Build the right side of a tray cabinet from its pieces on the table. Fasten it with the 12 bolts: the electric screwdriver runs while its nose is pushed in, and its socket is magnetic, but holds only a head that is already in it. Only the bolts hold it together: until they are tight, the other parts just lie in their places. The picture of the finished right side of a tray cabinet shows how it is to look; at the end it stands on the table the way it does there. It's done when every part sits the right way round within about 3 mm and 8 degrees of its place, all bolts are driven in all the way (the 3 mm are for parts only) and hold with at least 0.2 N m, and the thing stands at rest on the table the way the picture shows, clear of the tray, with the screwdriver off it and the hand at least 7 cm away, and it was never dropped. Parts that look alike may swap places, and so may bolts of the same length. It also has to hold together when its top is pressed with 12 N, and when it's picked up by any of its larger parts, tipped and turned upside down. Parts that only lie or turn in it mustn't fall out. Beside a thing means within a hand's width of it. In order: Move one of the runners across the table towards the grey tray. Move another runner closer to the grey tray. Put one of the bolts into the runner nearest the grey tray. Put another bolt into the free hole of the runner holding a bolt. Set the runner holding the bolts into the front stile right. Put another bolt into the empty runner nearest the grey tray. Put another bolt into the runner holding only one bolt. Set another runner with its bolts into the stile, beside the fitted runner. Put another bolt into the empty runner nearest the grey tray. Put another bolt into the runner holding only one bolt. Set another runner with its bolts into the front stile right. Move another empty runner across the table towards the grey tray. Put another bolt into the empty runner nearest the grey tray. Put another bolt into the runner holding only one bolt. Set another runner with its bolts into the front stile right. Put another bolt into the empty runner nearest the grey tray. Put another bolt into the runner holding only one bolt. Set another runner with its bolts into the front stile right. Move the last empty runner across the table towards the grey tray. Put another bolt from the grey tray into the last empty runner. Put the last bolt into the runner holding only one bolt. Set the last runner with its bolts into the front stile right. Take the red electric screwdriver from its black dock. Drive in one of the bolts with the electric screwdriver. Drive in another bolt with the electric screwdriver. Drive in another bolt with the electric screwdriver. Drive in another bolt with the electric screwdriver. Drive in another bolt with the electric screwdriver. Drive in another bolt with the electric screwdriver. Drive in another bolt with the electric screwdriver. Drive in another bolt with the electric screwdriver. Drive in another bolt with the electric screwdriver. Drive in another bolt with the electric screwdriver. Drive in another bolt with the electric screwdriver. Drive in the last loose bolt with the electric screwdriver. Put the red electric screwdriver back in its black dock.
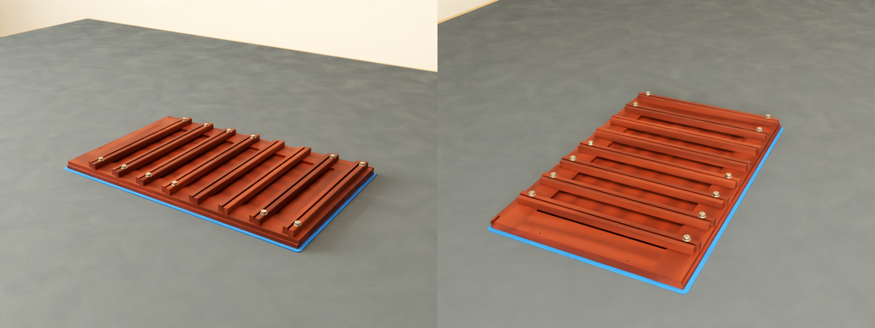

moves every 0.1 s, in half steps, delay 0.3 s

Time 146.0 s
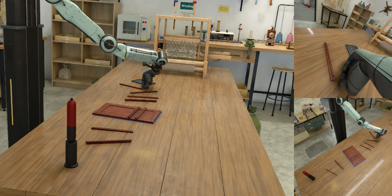C516 R505646797481598493473502596000t522543628i524570631m508552588r487549579e448570756

hold
R501500499
hold
hold
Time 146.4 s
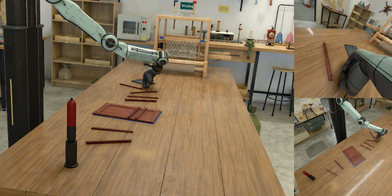C516 R506645798481598493473502596000t522543628i524570631m508553589r487549580e449568757

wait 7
R500500500500498500500
R501502501500496500500
R501502501500492500500
R501502501500490500500
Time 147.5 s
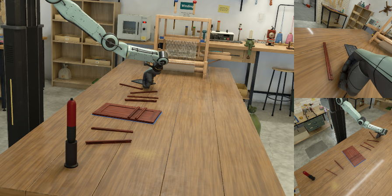C516 R507645798481598493473502596000t522543628i524570631m508553589r487549580e449568757

R501502501500490500500
R499502501500490500500
hold
R499500501500496500500i500501500
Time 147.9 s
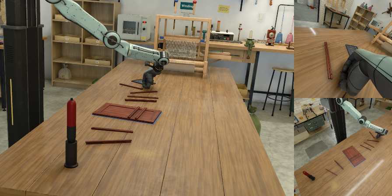C516 R507646798481598492468502595000t522543628i524570631m508553589r487549580e452563758

R500500500500498500500
hold
hold
hold
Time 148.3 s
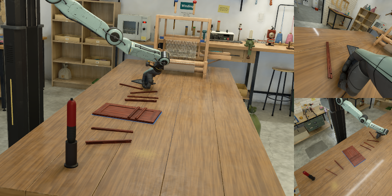C516 R507646798482598491463502593000t522543628i524570630m508553589r487549580e455559759

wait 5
Rt500501500i500499500
hold
Rt500502499i500498499m500500498r500500497
Rm500500496r500500496
hold
Rt500501500i500499500m500500496r500500497
Rm500500496r500501497
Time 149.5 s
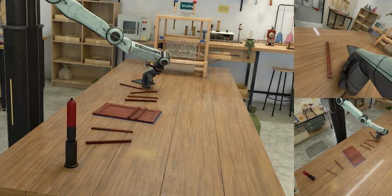C516 R507646798482598491463502593000t522544628i524569630m508553588r487549578e455559759

hold
Rt500501500r500501498
Ri500499500
hold
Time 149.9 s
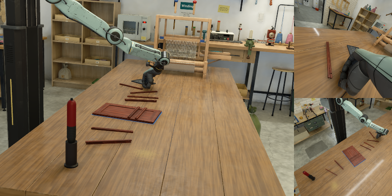C516 R507646798482598491463502593000t522545628i525568630m508553582r487549574e455559759

Rt500501500
Ri500499500
hold
Rt500501500
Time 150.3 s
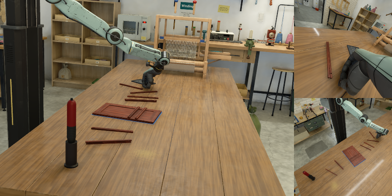C516 R507646798482598491463502593000t522546628i525567630m508553582r487550573e455559759

hold
hold
Rt500501500
hold
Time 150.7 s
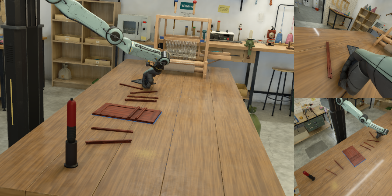C516 R507646798482598491463502593000t522546628i525567630m508553582r487550573e455559759

hold
Ri500498500
hold
Ri500498499
Rt500502500
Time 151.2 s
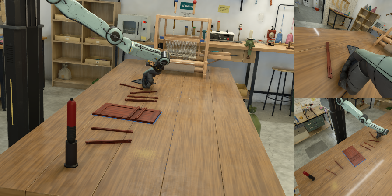C516 R507646798482598491463502593000t522546628i525567630m508553582r487550573e455559759

hold
hold
hold
R499492499
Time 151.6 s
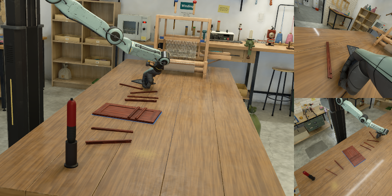C516 R507646798482598491463502593000t522546628i525567630m508553582r487550573e455559759

R499478499
R500476497502500496500
R499480496503502492500
R497486494506502489500
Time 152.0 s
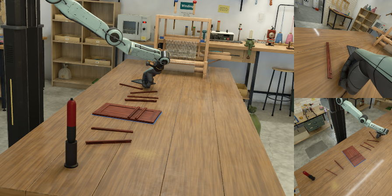C516 R507645798482598491463502593000t522547628i525567630m508553582r487550573e455560759

R497488494507502487500
R497488494506502486500
R496488493506502483500
R495488491509502478500
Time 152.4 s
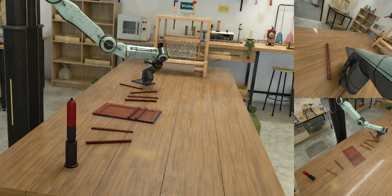C516 R507640797490599495464501593000t522547628i525567630m508553582r487550573e445573756

R495488489512504475500
R493488487511504473500
R490494484511504468500
R486502483515504461500
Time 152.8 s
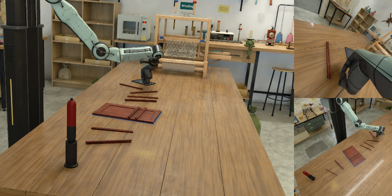C516 R507638796504600500466501594000t522547628i525567630m508553582r487550573e437581753

R482506481517506457500
R481510483514506456500
R482514484511504462500
R489520488506502478500
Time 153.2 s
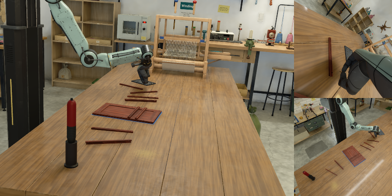C516 R505636793530595510469500595000t522547628i525567630m508553582r487550573e421593748

R496522496503502492500
hold
R499504499499500499500
hold
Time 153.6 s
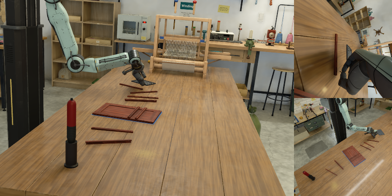C516 R503639790550585515472500596000t522547628i525567630m508553582r487550573e403601744

hold
hold
hold
hold
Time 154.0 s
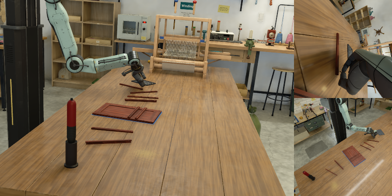C516 R503640790551585514472500596000t522547629i525567630m508553582r487550573e402601744

R500500500
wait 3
R500504500
R501506499
hold
hold
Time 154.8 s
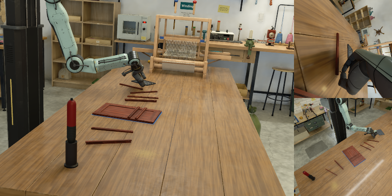C516 R503640790551585514472500596000t522547629i525567630m508553582r487550573e402601744

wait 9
R500504500t500502499
hold
hold
hold
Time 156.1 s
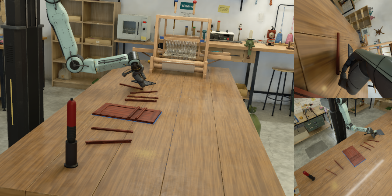C516 R503641790551585514472500596000t522547628i525567630m508553582r487550573e402601744

hold
hold
hold
hold
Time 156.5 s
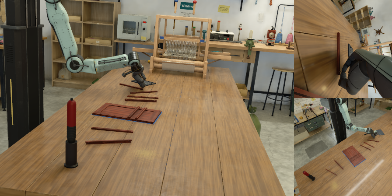C516 R503642790551585514472500596000t522547628i525567630m508553582r487550573e402601744

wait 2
R497502500504500490500
R493502498508500476500
R492500497509500469500
R492498497506500469500t501502499
R493500498508500470500
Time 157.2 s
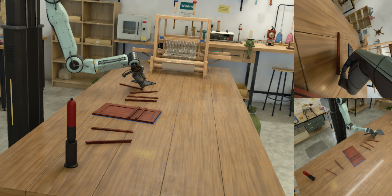C516 R503642790553583515473500596000t522547628i525567630m508553582r487550573e400602743

R494504500508500470500
R494504500508500470500
R494502500508500470500
R494502497508500473500
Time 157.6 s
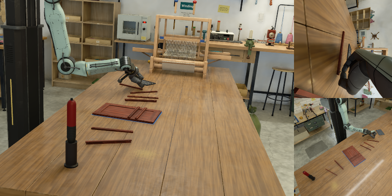C516 R502641789570568520473500596000t522547628i525567630m508553582r487550573e388605742

R496504496508500476500t500502499
R497504497505500485500
R500502500502500493500
hold
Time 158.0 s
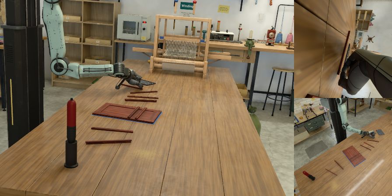C516 R502641789583550524473500596000t523547628i525567630m508553582r487550573e380606741

R499500501
hold
hold
Rt500501499i500499499
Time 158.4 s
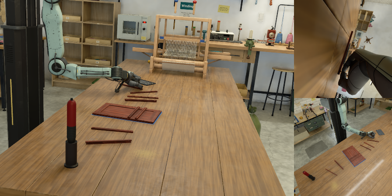C516 R502641789587543525473500596000t523547628i525567630m508553582r487550573e377606741

Rt500501500i500499500
Rt500499500i500501500
hold
Rt500498500i500502500
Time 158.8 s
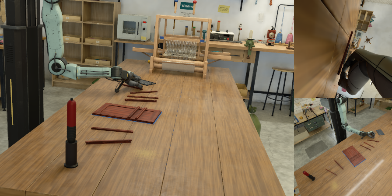C516 R502641789587543525473500596000t523547628i525567630m508553582r487550573e377606741

Rt500496500i500503500m500500502r500499502
Rm500499504r500499505
Rm500500506r500499505
Rm500500505r500500504
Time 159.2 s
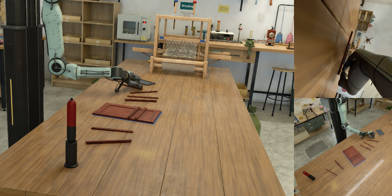C516 R502641789587543525473500596000t522546628i525568630m508553582r487550573e377606741

Rr500500503
Rm499500502
hold
hold
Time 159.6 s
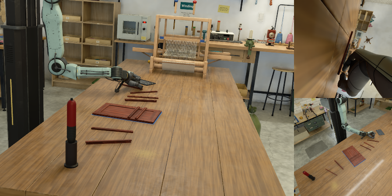C516 R502641789587543525473500596000t522543628i525571630m508552587r487549578e377606741

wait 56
R501494501
R501482504
R507474516500498508500t500499500
R518476536499494525500
R528480556498492541500i499501500
